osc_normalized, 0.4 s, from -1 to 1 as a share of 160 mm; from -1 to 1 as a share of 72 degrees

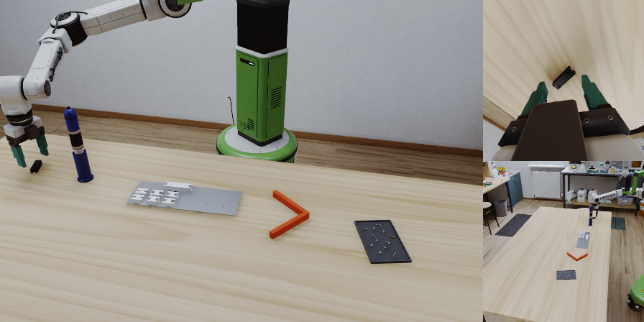R 921 43 44, 0 0 -100, 95 31 0, 69. Base. Camera 1153 1313 721, -55 -64 -53, -76 65 0

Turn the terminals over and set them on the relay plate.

[-0.002, -0.003, -0.017, 0.000, 0.001, 0.371, -0.47, 0.000, 0.000, 0.000]
